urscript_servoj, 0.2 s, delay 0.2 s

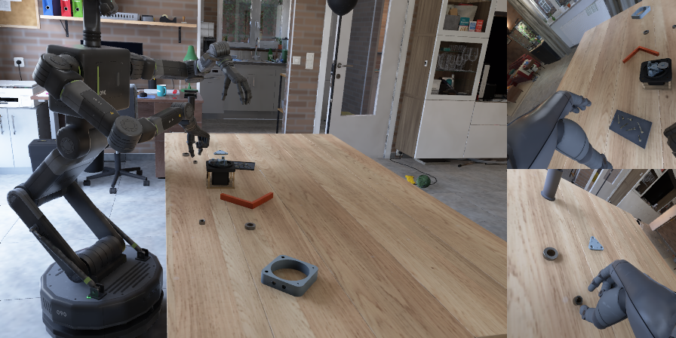R joints 59 2 -78 92 50 -63 9, 365 190 47, 0 0 -100, 26 97 0, 15, tips 15 26 124, 15 68 126, 6 44 74, -10 40 66, -21 39 59. L joints 78 65 -54 110 77 -78 23, 489 285 275, 0 -1 -100, -94 34 0, 96, tips 15 12 123, 21 -106 124, 4 -106 125, -13 -107 122, -28 -104 102. Torso joints 265. Base. Camera 1132 -1343 536, -30 90 -31, 94 33 5
servoj([1.0342, 0.0275, -1.3652, 1.6031, 0.8683, -1.1040, 0.1624]) # right
rq_move(214) # right
set_thumb([0.015, 0.026, 0.124]) # right
set_index([0.015, 0.068, 0.126]) # right
set_middle([0.006, 0.044, 0.074]) # right
set_ring([-0.010, 0.040, 0.066]) # right
set_little([-0.021, 0.039, 0.059]) # right
servoj([1.3661, 1.1291, -0.9462, 1.9284, 1.3424, -1.3689, 0.3951]) # left
rq_move(0) # left
set_thumb([0.015, 0.012, 0.123]) # left
set_index([0.021, -0.106, 0.124]) # left
set_middle([0.004, -0.106, 0.125]) # left
set_ring([-0.013, -0.107, 0.122]) # left
set_little([-0.028, -0.104, 0.102]) # left
set_torso([0.265])
set_base([0.000, 0.000, 0.0000])

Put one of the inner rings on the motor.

servoj([1.0264, 0.0294, -1.3686, 1.5983, 0.8613, -1.0927, 0.1588]) # right
set_thumb([0.015, 0.026, 0.125]) # right
